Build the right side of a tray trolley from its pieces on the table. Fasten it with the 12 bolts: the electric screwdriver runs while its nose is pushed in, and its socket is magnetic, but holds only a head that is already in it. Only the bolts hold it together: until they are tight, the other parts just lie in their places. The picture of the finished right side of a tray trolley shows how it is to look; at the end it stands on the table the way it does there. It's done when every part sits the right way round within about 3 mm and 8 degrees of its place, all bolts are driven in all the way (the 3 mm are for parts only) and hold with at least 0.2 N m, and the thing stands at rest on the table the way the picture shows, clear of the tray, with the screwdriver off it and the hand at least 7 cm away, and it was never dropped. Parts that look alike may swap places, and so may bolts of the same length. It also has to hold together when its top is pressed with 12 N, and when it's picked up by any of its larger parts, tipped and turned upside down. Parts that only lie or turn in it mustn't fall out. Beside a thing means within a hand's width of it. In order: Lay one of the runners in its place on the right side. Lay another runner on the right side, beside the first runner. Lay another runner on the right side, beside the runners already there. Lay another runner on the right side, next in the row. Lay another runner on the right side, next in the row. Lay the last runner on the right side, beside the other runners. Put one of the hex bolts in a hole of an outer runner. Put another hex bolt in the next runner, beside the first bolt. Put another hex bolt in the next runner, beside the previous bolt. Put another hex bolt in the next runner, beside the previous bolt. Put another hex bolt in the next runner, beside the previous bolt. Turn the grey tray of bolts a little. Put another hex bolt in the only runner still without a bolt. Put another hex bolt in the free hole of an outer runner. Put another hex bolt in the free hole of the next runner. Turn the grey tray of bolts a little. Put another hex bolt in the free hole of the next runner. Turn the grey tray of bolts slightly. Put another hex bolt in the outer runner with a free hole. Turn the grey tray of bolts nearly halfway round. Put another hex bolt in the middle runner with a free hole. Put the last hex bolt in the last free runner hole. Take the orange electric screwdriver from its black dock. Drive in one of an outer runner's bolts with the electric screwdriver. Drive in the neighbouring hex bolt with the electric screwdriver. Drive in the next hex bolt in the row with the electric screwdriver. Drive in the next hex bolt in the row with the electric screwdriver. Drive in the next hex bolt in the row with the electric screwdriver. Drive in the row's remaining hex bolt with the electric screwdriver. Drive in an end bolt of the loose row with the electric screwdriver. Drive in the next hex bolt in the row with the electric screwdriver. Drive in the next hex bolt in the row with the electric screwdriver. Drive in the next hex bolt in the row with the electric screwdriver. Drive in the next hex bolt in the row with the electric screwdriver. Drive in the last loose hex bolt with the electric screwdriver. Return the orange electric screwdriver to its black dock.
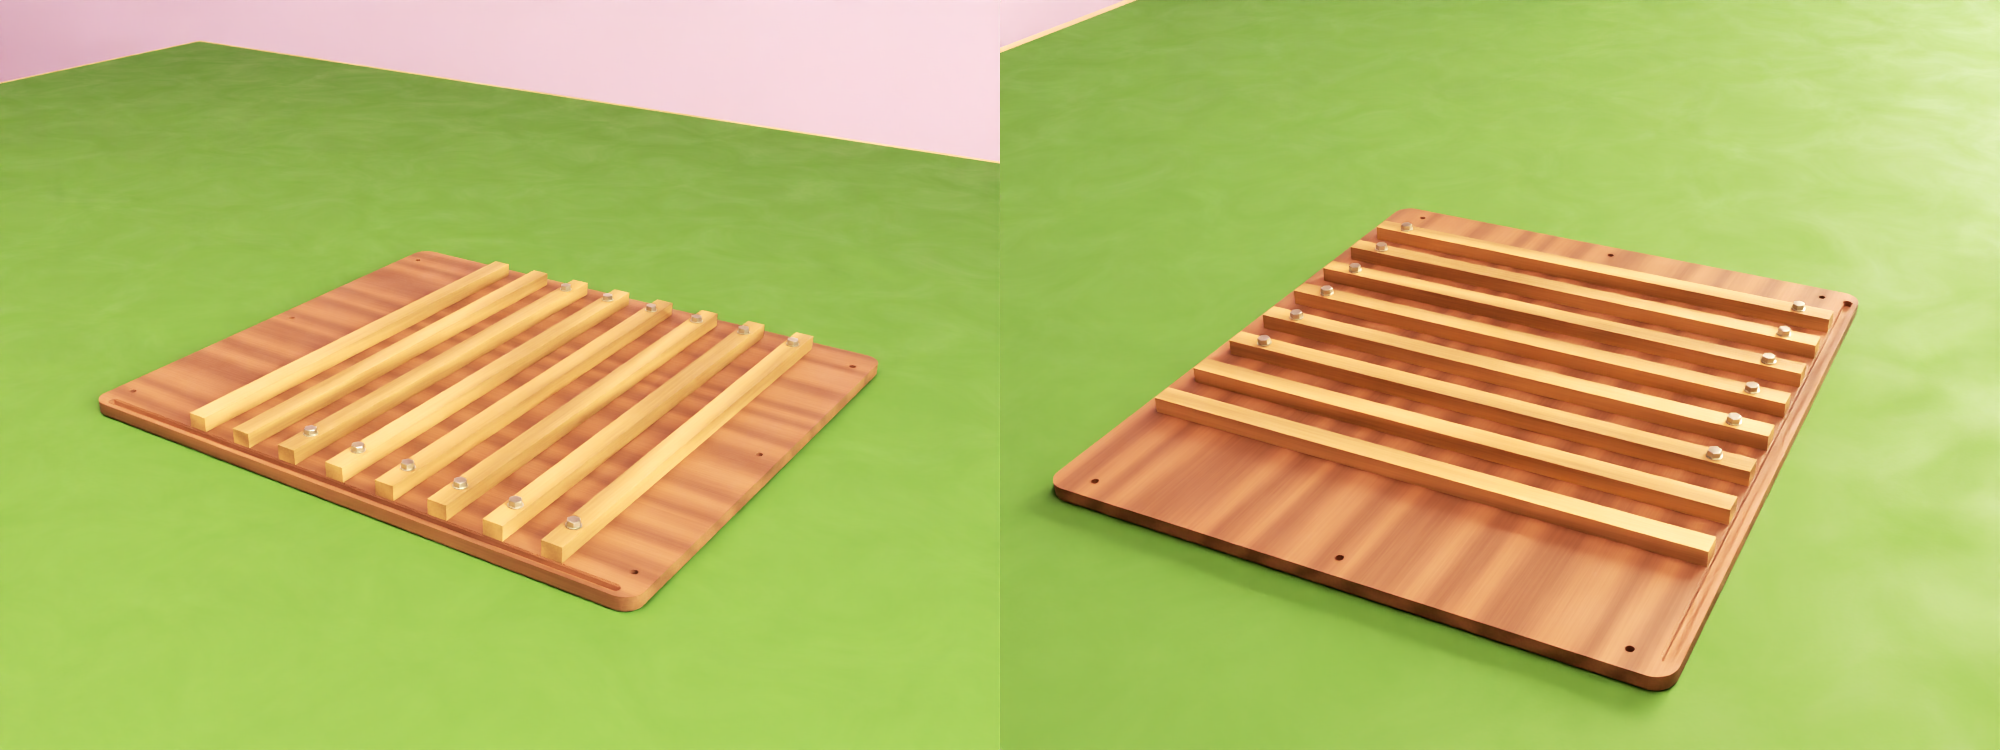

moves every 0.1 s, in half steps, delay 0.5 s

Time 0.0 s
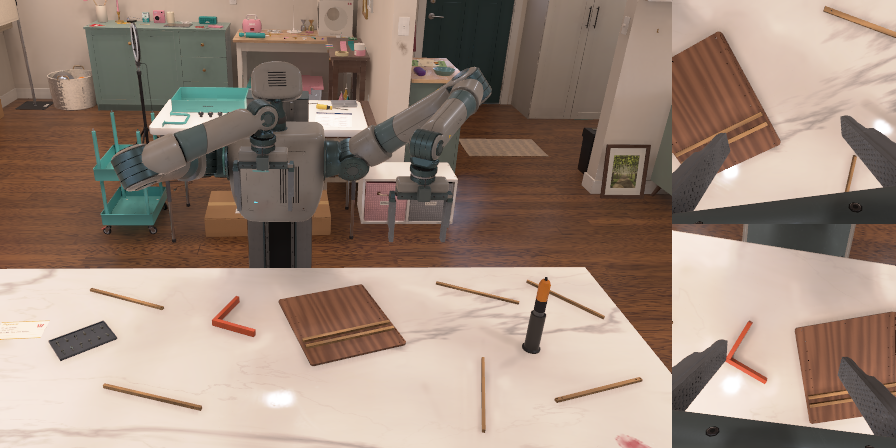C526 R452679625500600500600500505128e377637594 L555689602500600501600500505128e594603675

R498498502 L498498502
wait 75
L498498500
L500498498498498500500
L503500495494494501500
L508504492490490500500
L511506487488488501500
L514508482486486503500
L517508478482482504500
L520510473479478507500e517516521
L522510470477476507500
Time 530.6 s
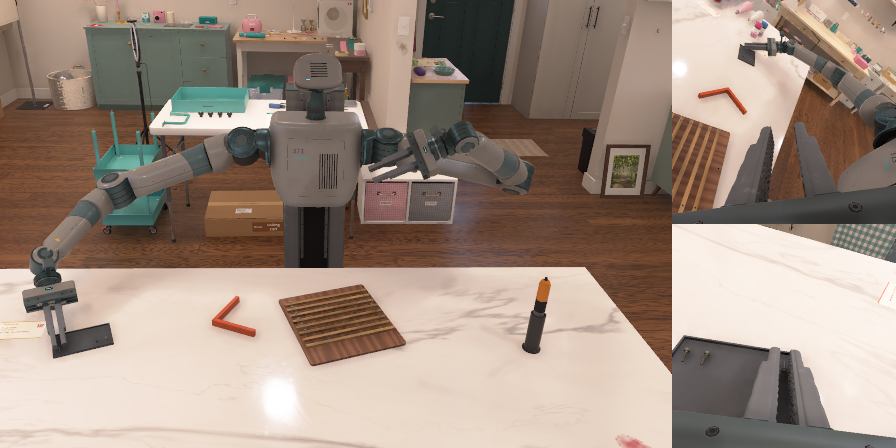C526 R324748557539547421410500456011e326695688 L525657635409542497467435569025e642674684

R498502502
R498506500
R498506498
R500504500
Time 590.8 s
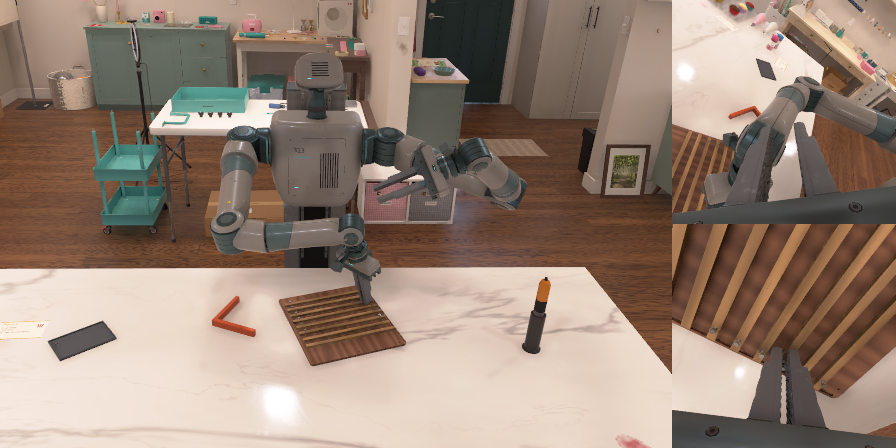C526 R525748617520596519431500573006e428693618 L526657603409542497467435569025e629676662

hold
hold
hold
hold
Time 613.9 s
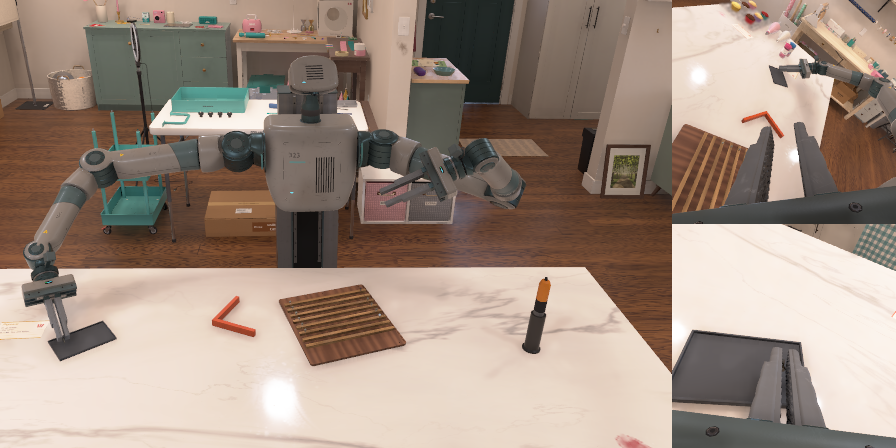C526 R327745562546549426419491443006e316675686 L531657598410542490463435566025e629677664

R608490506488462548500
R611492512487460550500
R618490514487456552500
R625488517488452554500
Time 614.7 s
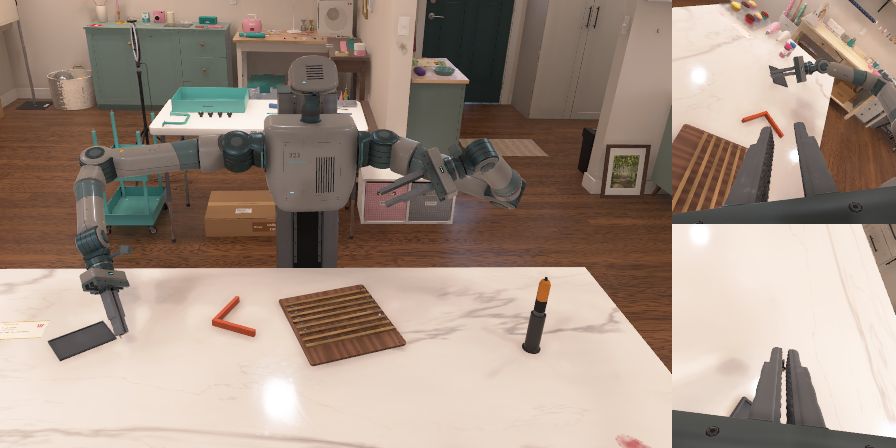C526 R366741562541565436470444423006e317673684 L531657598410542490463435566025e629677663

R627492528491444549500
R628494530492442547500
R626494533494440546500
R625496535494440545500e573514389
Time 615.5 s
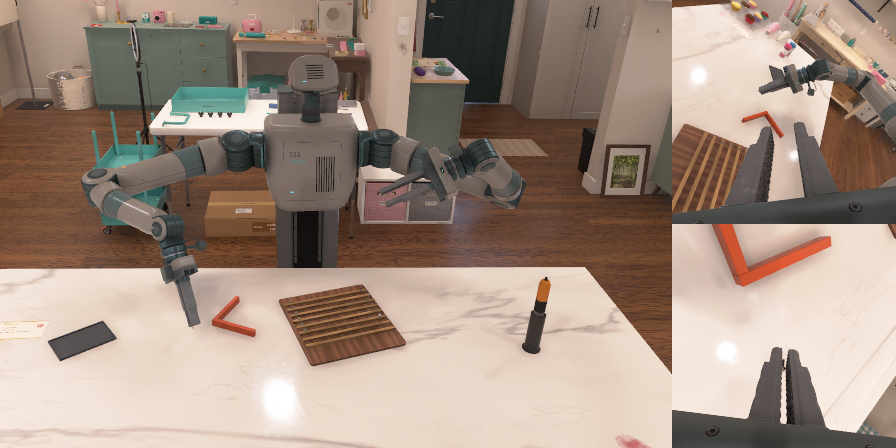C526 R413739570531581450558442443006e327682659 L531657598410542490463435566025e629676664

R620498549500434537500
R618496549500434535500e620478405
R619496553501432533500
R618496557503432532500
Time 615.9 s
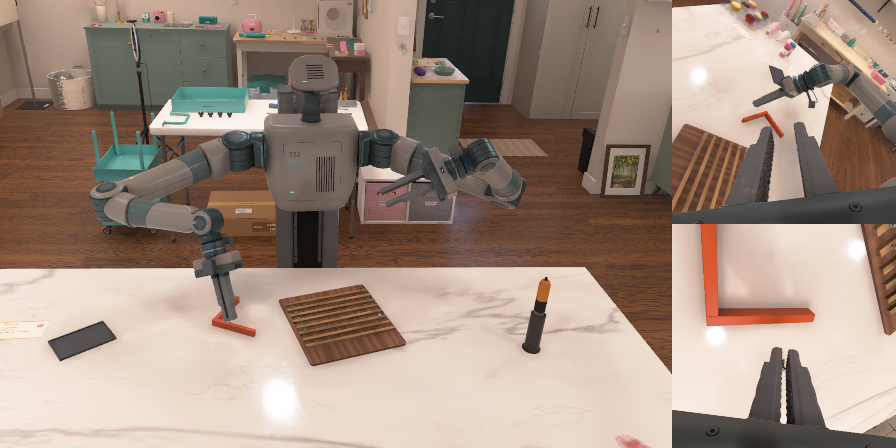C526 R435738576525587458589462474006e341684639 L531657598410542490463435566025e629676664

R619498561505432530500
R619498563506432527500
R617500566508432525500
R616500566508430525500
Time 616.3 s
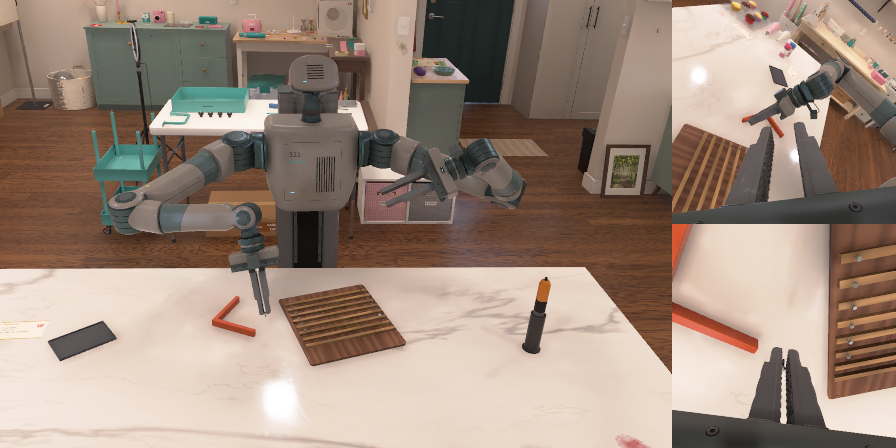C526 R458738585519592467598485514006e361682621 L531657598410542490463435566025e629676664

R613502571509430523500
R611502573509430521500
R608502578510432518500
R603502575511434514500
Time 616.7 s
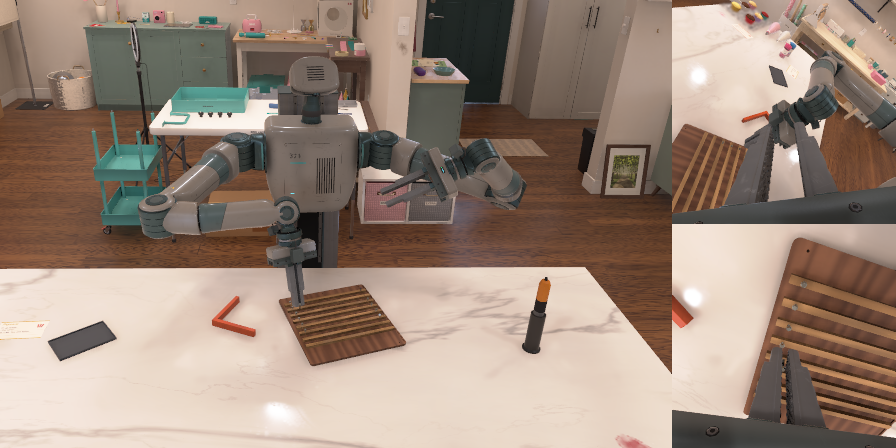C526 R480738596513596476584502554006e386677608 L531657598410542490463435566025e629677663

R591502567511440512500
R574506557509448510500
R555512543508460508500
R538518530505472505500
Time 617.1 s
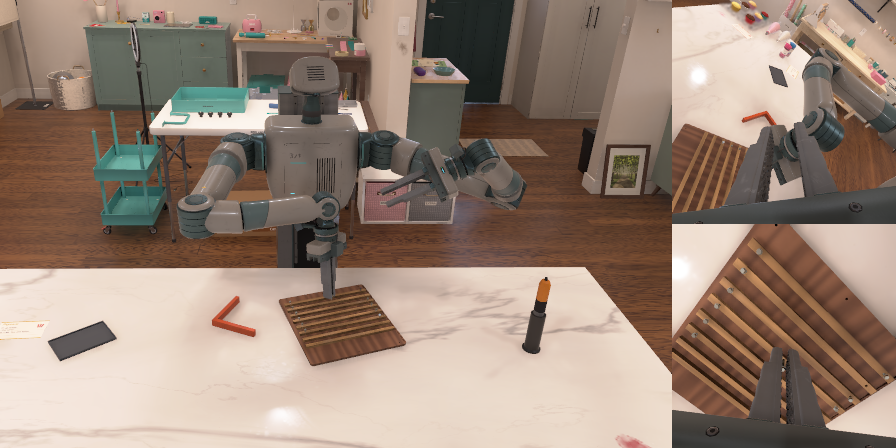C526 R501739608506599486552509585006e413673602 L531657598410542490463435566025e629677663

R520522518502484502500
R508520508
R503516503
R500510502
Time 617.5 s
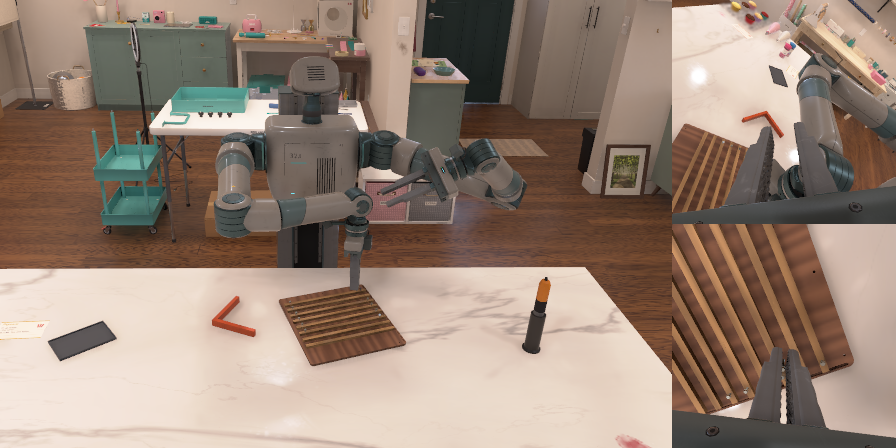C526 R518740621500600494515506599006e436672603 L531657598410542490463435566025e629677663

R498504502500500500500
hold
hold
hold
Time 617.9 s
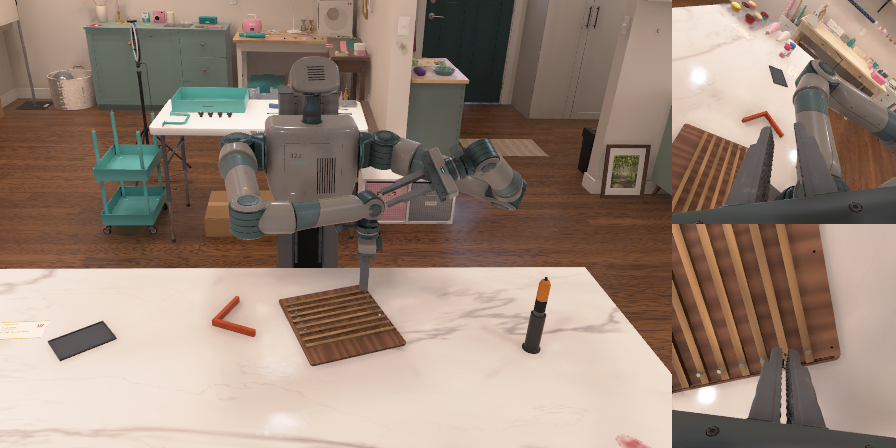C526 R523744625498600496501504600006e443674604 L531657598410542490463435566025e629677663

R498498500
hold
hold
hold
hold
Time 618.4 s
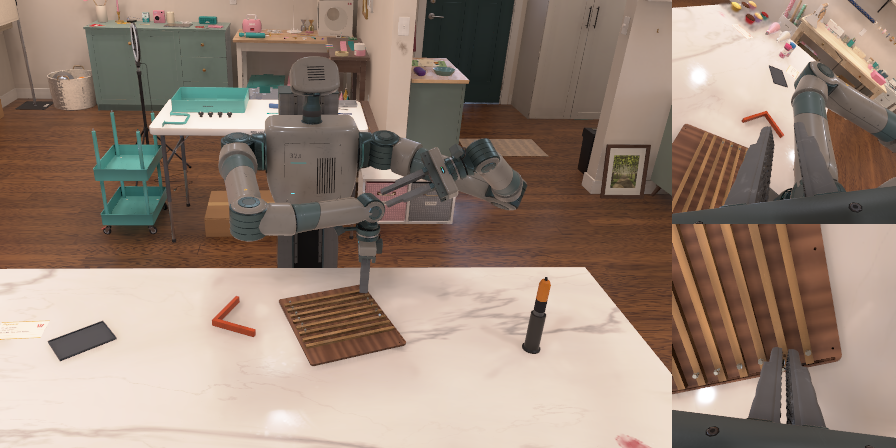C526 R524745625498600496501504600006e443675604 L531657598410542490463435566025e629677663

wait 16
R497498503
R492500502
R492500502
hold
R497500503
hold
hold
R498500500
hold
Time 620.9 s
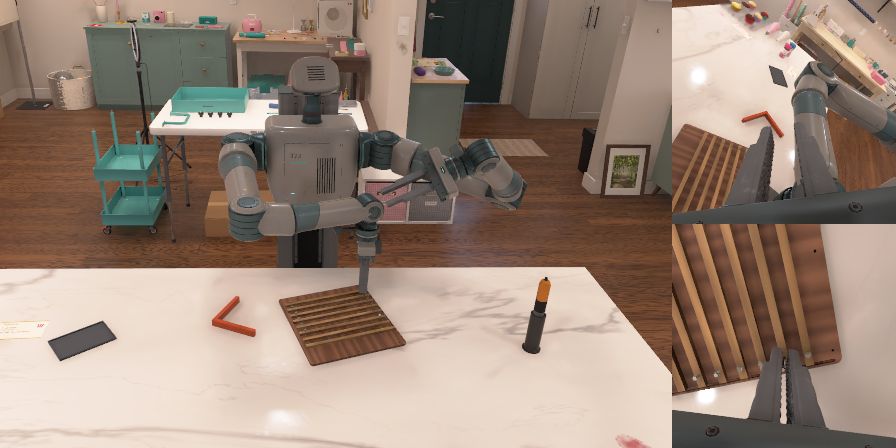C526 R523745625498600496501504600006e442676604 L531657598410542490463435566025e629677663

hold
R498498502
hold
hold
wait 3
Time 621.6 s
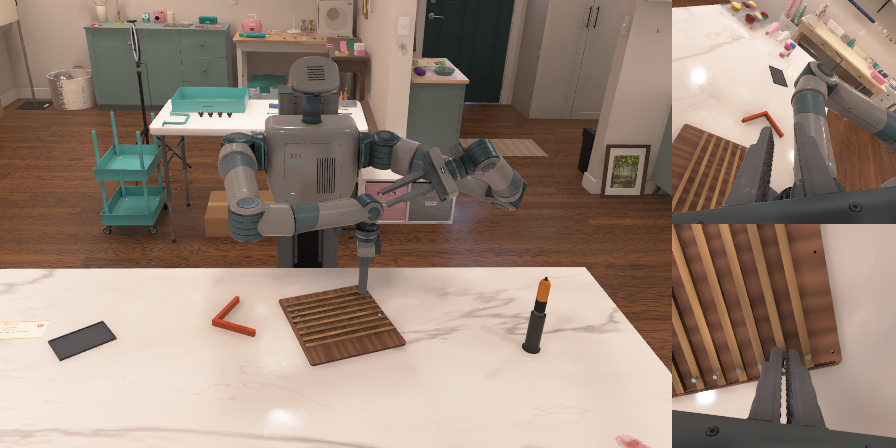C526 R523746625498600496501504600006e442676604 L531657598410542490463435566025e629677663

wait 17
R497500503
R497502503
R497504503
R498504500
R498504500
R500504500
hold
R500502502501500494500
R498504500501500479500
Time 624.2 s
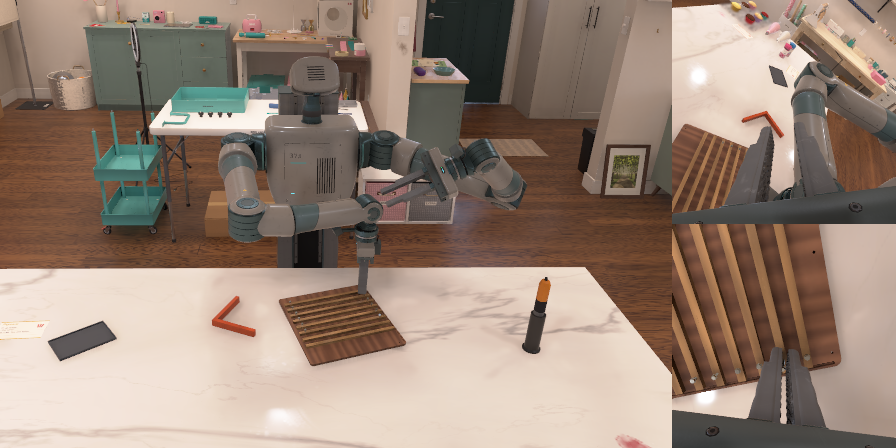C526 R522746625498600496501504600006e442676604 L531657598410542490463435566025e629677663

R496504501503500469500
R494504501506500462500
R494502501503500469500
hold
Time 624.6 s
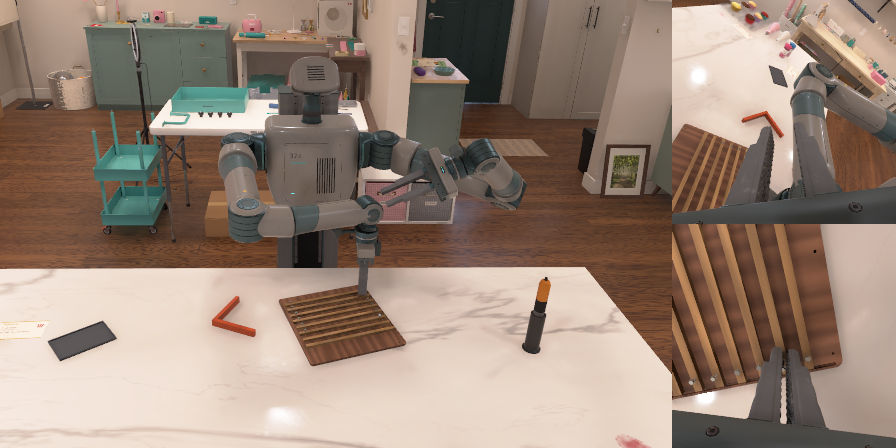C526 R523747625498600496501504600006e442677604 L531657598410542490463435566025e629677663

R498498500501500494500
hold
R498498500
hold
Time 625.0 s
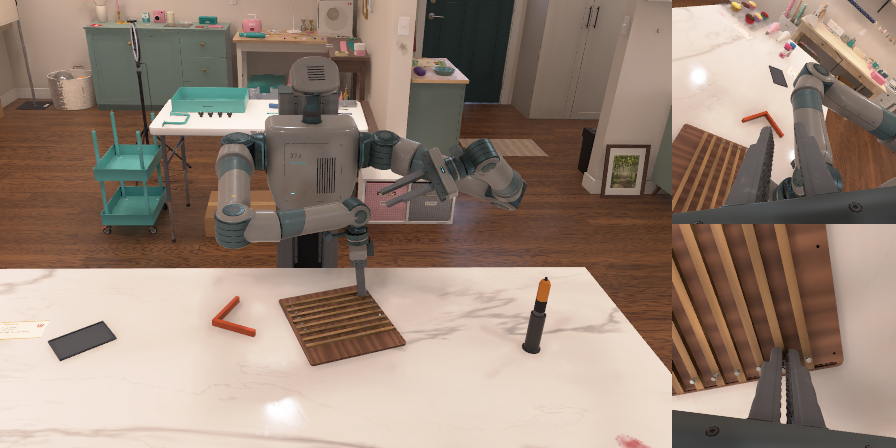C526 R522748625515599498502501600006e431682603 L531657598410542490463435566025e629677663

hold
hold
hold
hold
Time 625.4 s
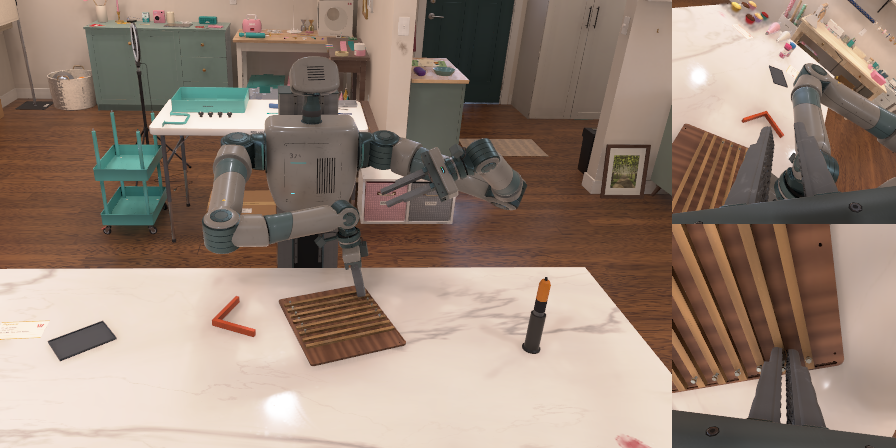C526 R522748625522597500502500600006e425684603 L531657598410542490463435566025e629677663

hold
hold
hold
hold
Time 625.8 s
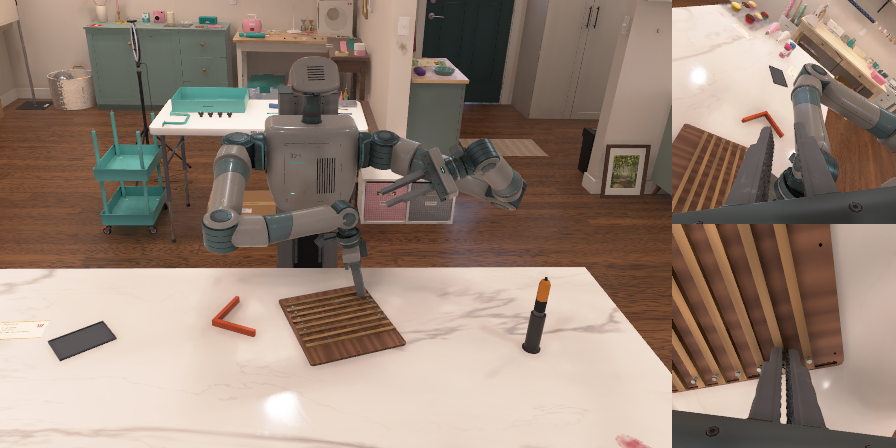C526 R522748625523597500502500600006e425685603 L531657598410542490463435566025e629677663

hold
hold
hold
hold
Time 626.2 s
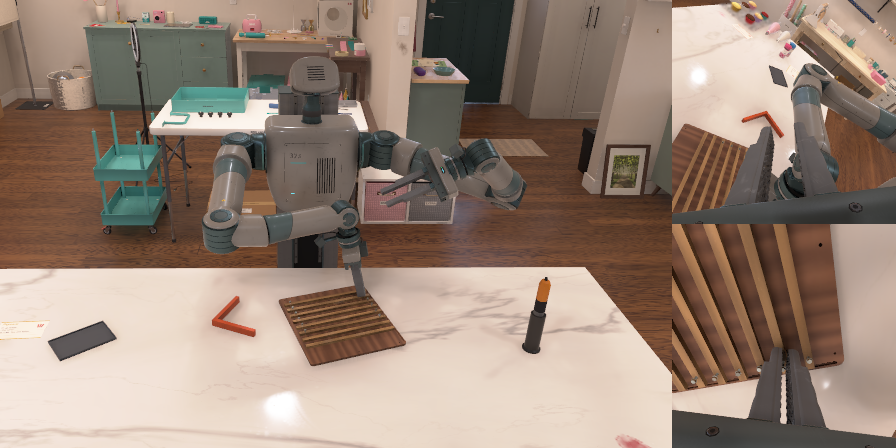C526 R522748625523597500502500600006e425685603 L531657598410542490463435566025e629677663

hold
hold
hold
hold
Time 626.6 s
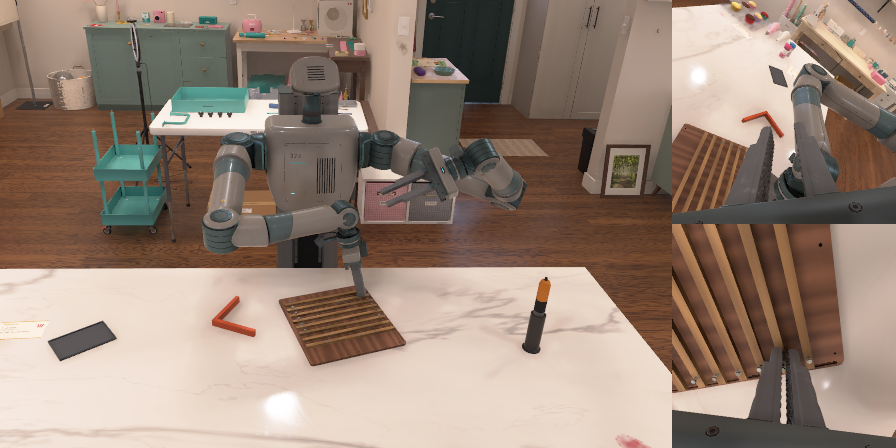C526 R522748625523597500502500600006e425685603 L531657598410542490463435566025e629677663

hold
hold
hold
hold
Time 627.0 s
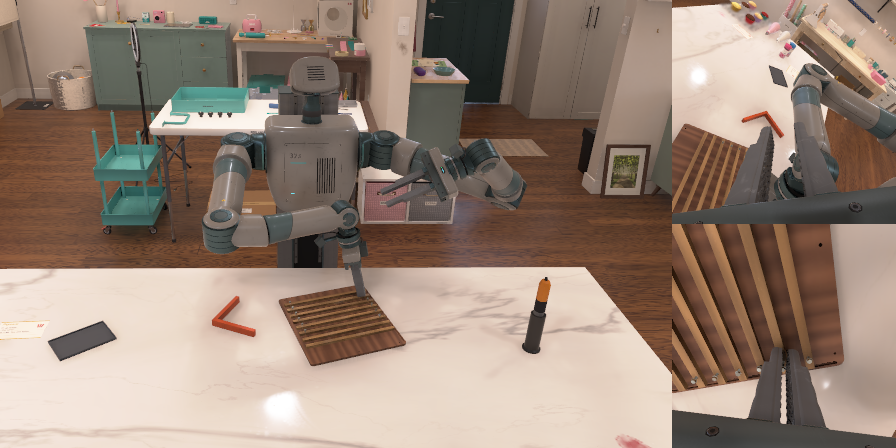C526 R522748625523597500502500600006e425685603 L531657598410542490463435566025e629677663

hold
hold
hold
hold
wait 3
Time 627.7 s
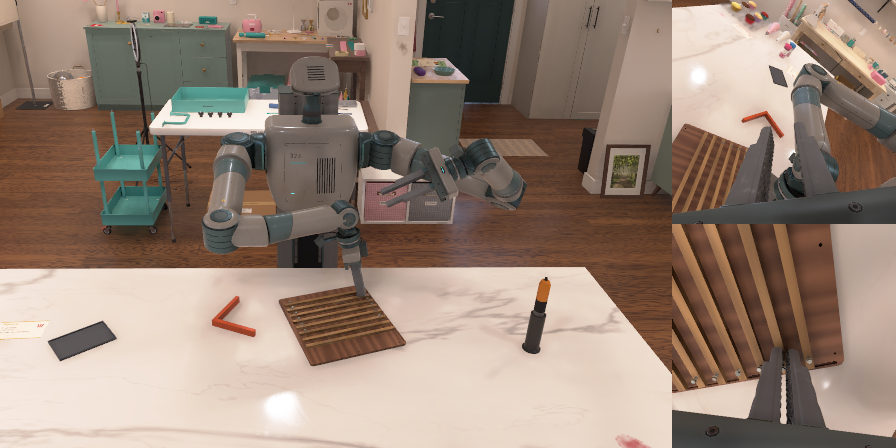C526 R522748625523597500502500600006e425685603 L531657598410542490463435566025e629677663

hold
hold
hold
hold
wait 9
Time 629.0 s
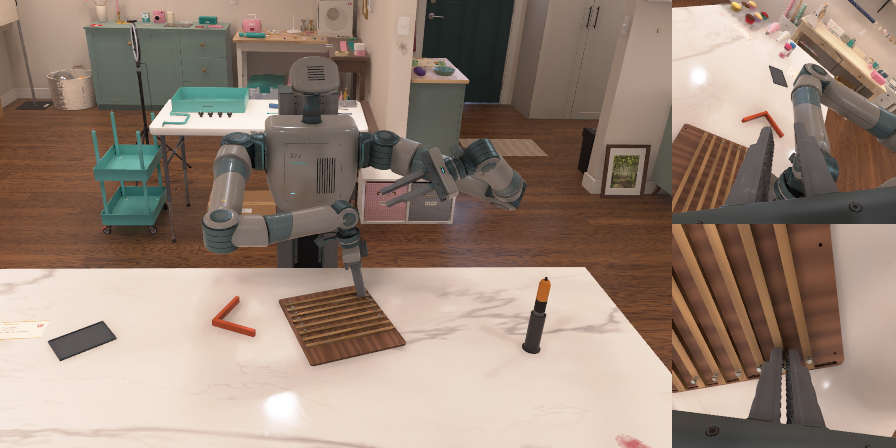C526 R522748625523597500502500600006e425685603 L531657598410542490463435566025e629677663

hold
hold
hold
hold
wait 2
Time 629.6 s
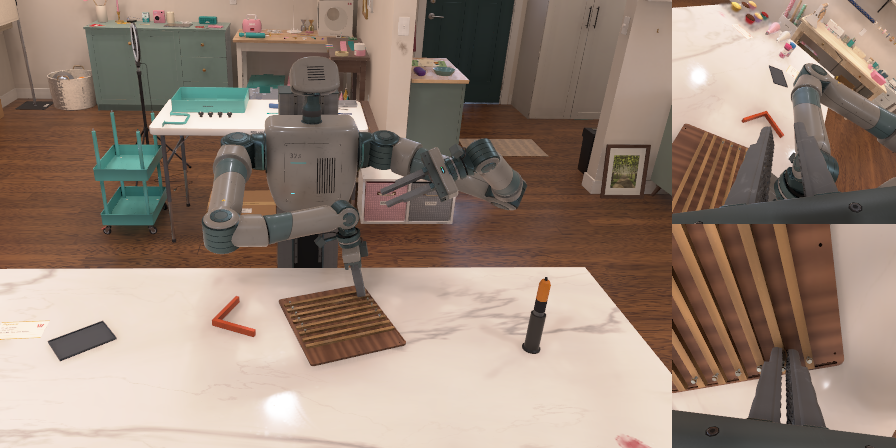C526 R522748625523597500502500600006e425685603 L531657598410542490463435566025e629677663

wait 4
R498498500498500500514
R498498500498500500507
hold
hold
L502498502500500498532
R498492502 L512500499497502495500
R498484502 L529502493493506487500
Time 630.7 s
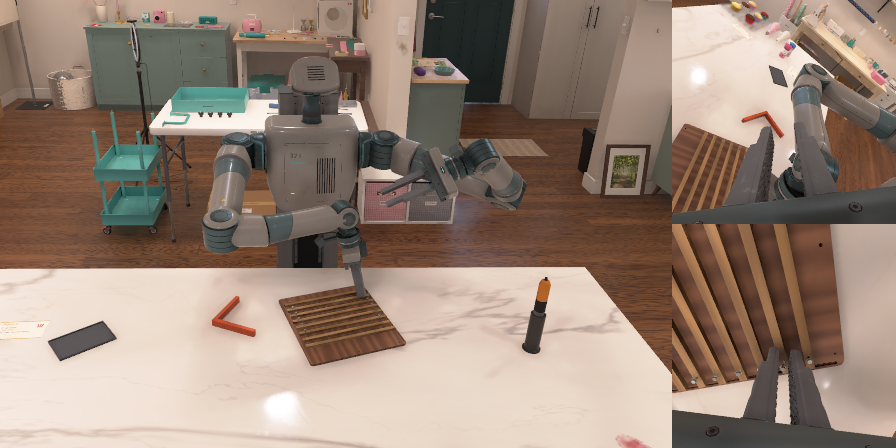C526 R522748625522597499502501600020e425685603 L531657598410542490463435566025e629677663

R498468502 L552504484489508478500
R498452500 L574510475482512467500
R498430500 L595516468480516457500
R497418503 L612522462477520452500
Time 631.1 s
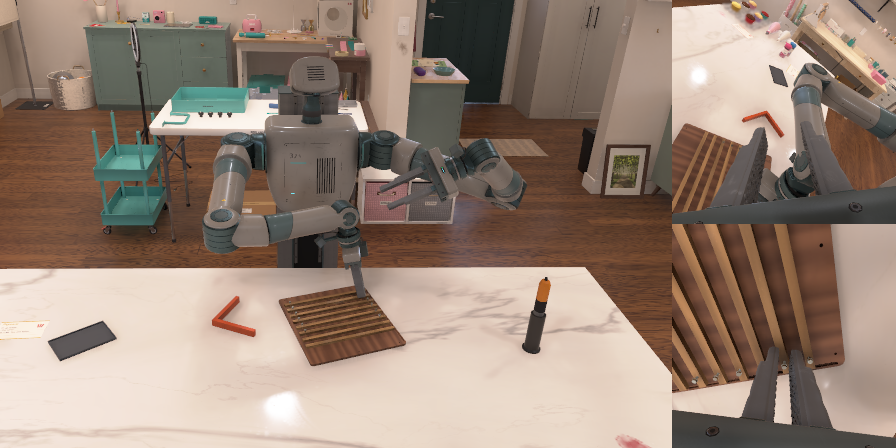C526 R522748625522597499502501600013e425684603 L532657598410543490462435566054e629677663

R497414503 L622530460478524450500
R497422503 L626536459480526449500e480446476
R498438502 L628542459482528449500e484432485
R498458502 L628544461482530449500e489422496
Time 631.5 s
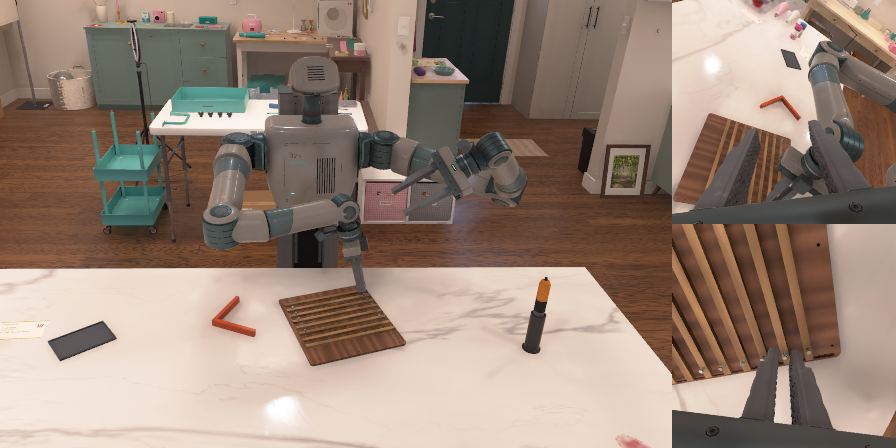C526 R522742625522597499502501600013e426681602 L542659594417555492458447574057e628673662

L628552461484530448500e485422497
R498490502 L628552459486530448500e480426494
L626554459488530449500e477432491
L625554461491532451500e474444485
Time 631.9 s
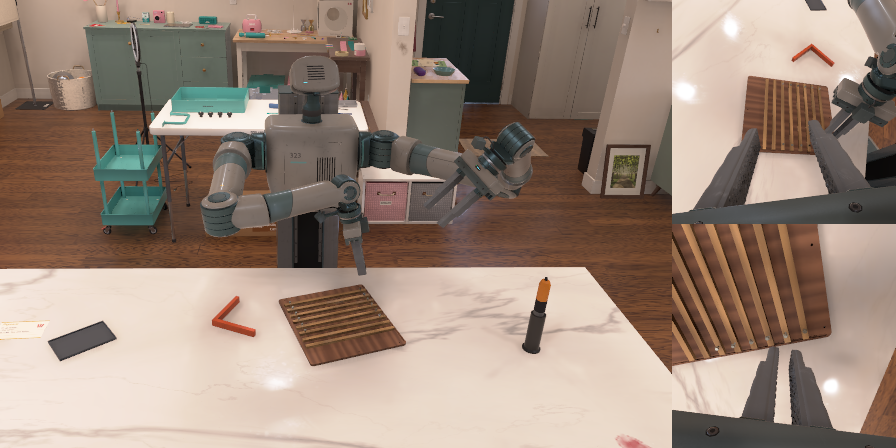C526 R522727625522597499502501600013e426671602 L565664586435576494458470586057e625664658

L623556464493532452500
L617556465496530456500
L602552471497526460500
L583544477499522467500
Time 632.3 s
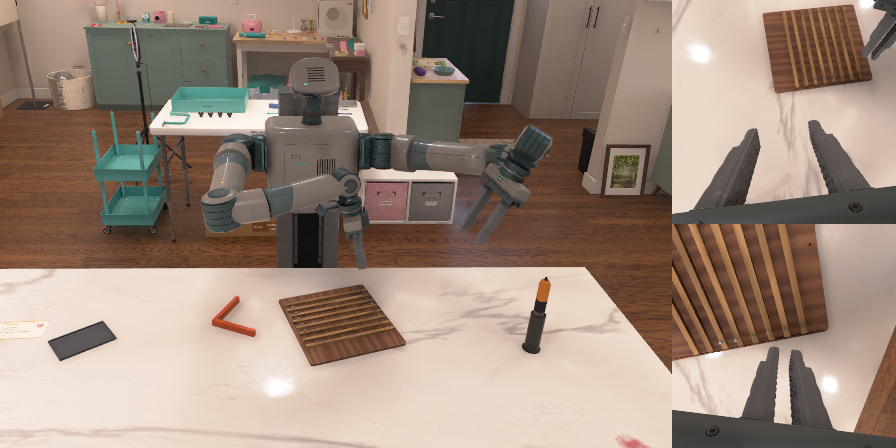C526 R522724625522597499502501600013e426669602 L588674579460592497469490595057e623651657

L558532483499516476500
L535522490498510484500
L515512495
L504504499
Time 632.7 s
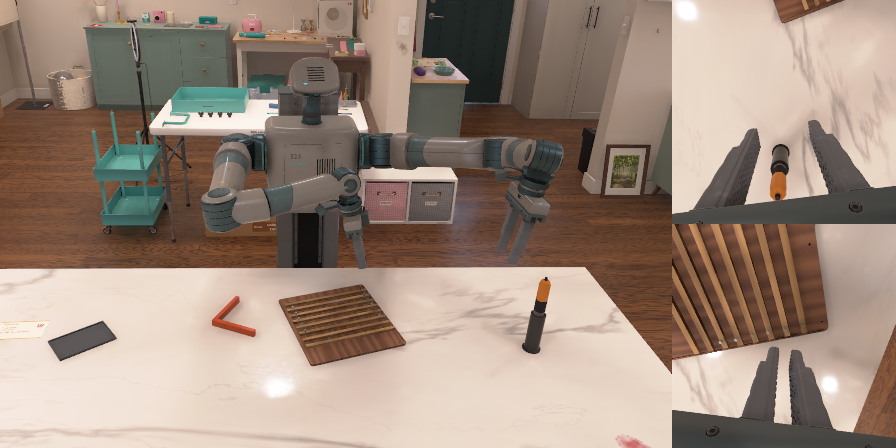C526 R522724625522597499502501600013e426668602 L610684572486599500487498599057e619644654

L498498500500500498500
hold
hold
hold
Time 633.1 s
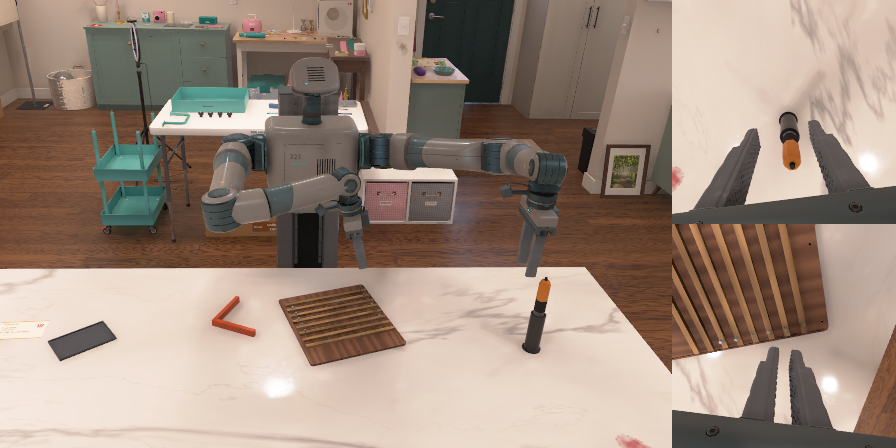C526 R522724625522597499502501600013e426668602 L621690569499600500497500600057e617645652

L498498502
hold
hold
hold
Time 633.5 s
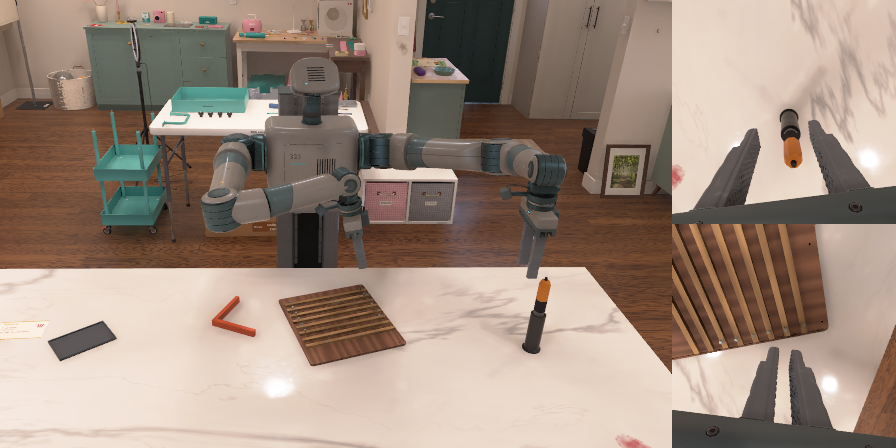C526 R522724625522597499502501600013e426668602 L621691568500600500497500600057e617645651

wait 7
L505498503
L519500504500502500500
L541508507500504500500
L561516509
L564532510500504498500
L551552509
L530572507
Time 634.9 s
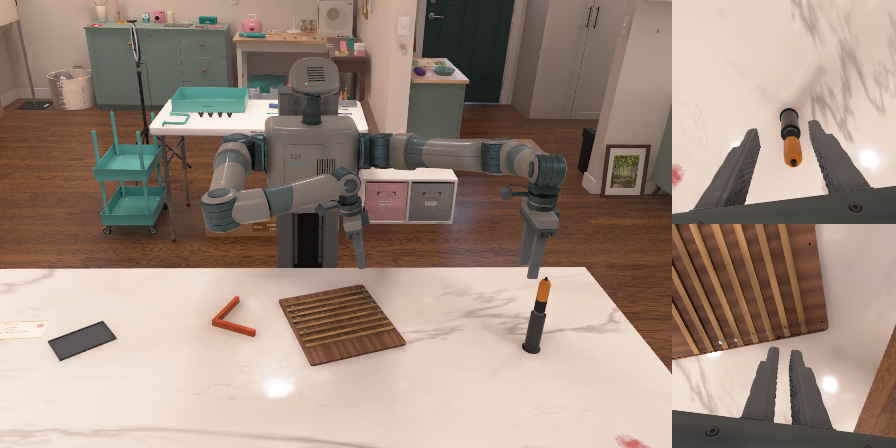C526 R522724625522597499502501600013e426668602 L622691568500600500497500600057e617645651

L511586504
L501584504
L498574502
L497554503498502500500
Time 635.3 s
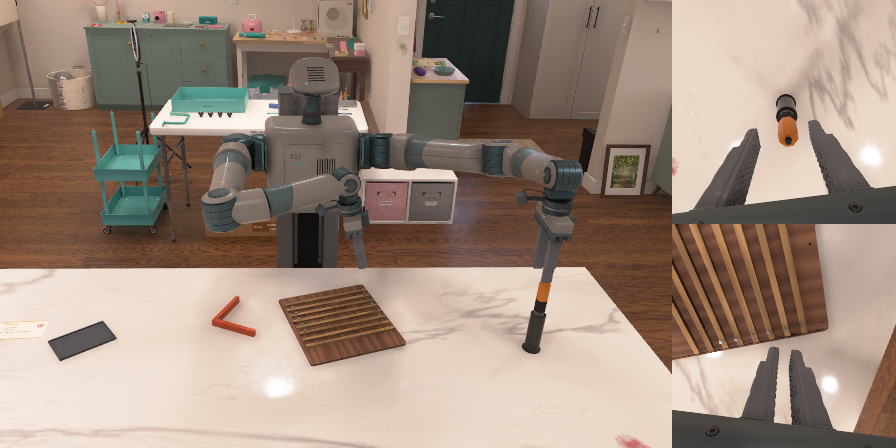C526 R522724625522597499502501600013e426668602 L632695570500600500499500600057e618647652

L497538503
L497526505
L497520503
L496516501
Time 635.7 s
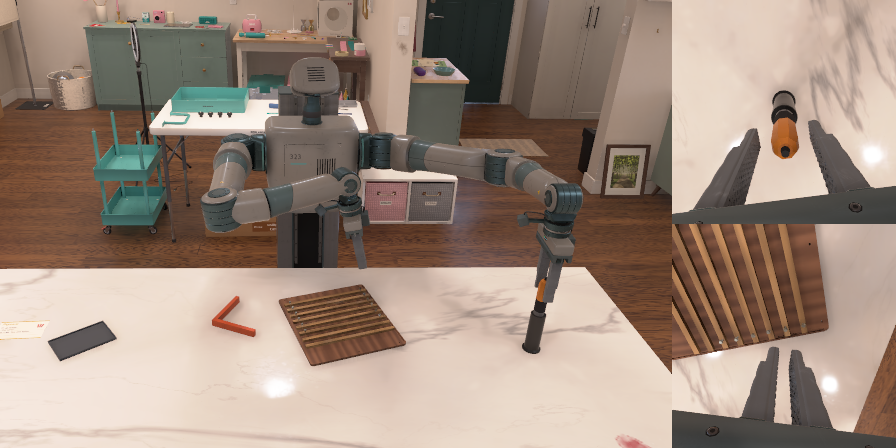C526 R522724625522597499502501600013e426668602 L635711570501600500500500600057e621654654

L496512501
L497506503
L497500503
hold
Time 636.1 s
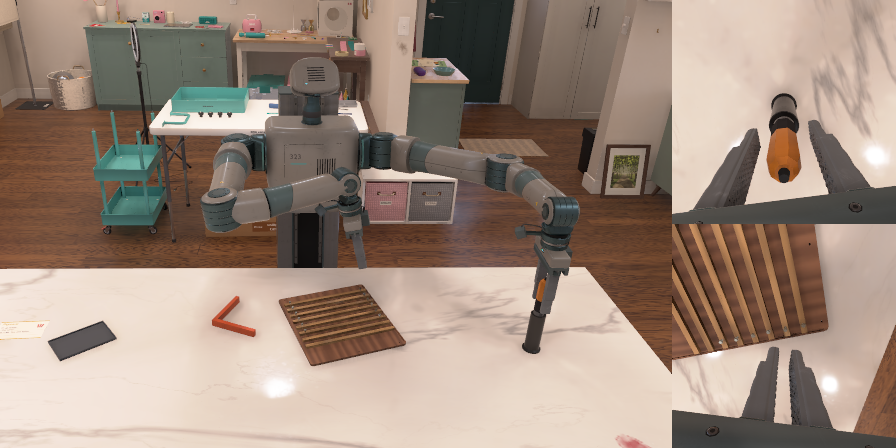C526 R522724625522597499502501600013e426668602 L635718570501600500501500600057e623659655

L497496503500500500460
L497496503500500500460
L498496502500500500460
L498496500500500500490
